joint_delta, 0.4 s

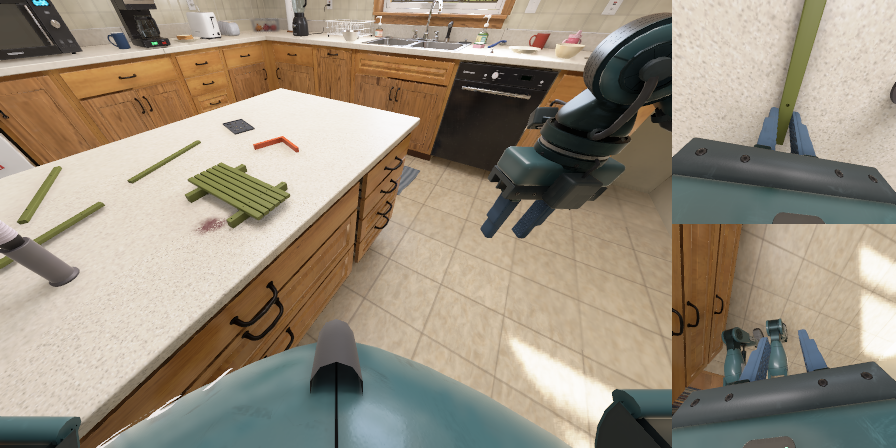R joints 112 67 -90 124 -71 100 59, 348 -258 177, 0 2 -100, 0 -100 -2, 40. L joints 92 72 -109 26 -74 83 -65, 351 750 22, 0 0 -100, -31 -95 0, 17. Torso joints 252. Base. Head 0 45. Camera 111 0 422, 71 0 -71, 0 -100 0

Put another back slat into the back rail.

R484434532445549437523500 L633510511561412589561483 B500500500 E499500
